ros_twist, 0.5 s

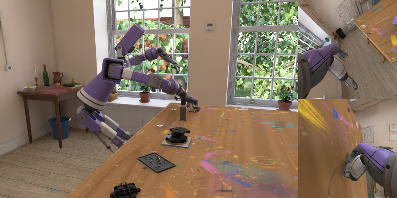R 659 -240 762, 6 -64 -77, 100 9 0, 0, tips 18 36 104, 19 59 105, 6 43 71, -10 40 63. L 561 291 1004, 0 0 -100, -97 26 0, 96, tips 15 11 123, 24 -102 125, 6 -104 125, -10 -40 65. Base. Camera 264 -1906 1256, 3 97 -22, 100 -4 -1

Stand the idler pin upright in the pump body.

right_twist: {linear: {x: 0.000, y: 0.000, z: -0.006}, angular: {x: 0.00, y: 0.00, z: 0.00}}
right_gripper: {position: 0.005}
right_thumb: {thumb_x: -0.002, thumb_y: -0.009, thumb_z: 0.008}
right_index: {index_x: -0.003, index_y: 0.005, index_z: 0.010}
right_middle: {middle_x: 0.000, middle_y: 0.002, middle_z: 0.009}
right_ring: {ring_x: 0.000, ring_y: 0.000, ring_z: 0.007}
left_twist: {linear: {x: 0.000, y: 0.000, z: 0.000}, angular: {x: 0.00, y: 0.00, z: 0.00}}
left_gripper: {position: 0.096}
left_thumb: {thumb_x: 0.000, thumb_y: 0.000, thumb_z: 0.000}
left_index: {index_x: 0.000, index_y: 0.000, index_z: 0.000}
left_middle: {middle_x: 0.000, middle_y: 0.000, middle_z: 0.000}
left_ring: {ring_x: 0.000, ring_y: 0.000, ring_z: 0.000}
cmd_vel: {linear: {x: 0.000, y: 0.000}, angular: {z: 0.000}}
